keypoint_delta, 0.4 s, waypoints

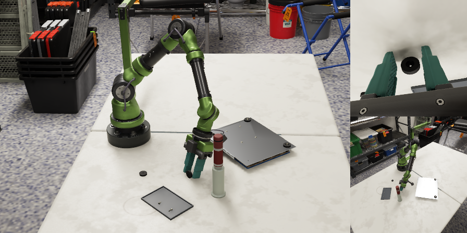R 16 1002 1474, -28 94 -22, 62 0 -78, 38. Camera 1019, -2 47 88, 100 4 0

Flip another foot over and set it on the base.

R511505509482489485482489485
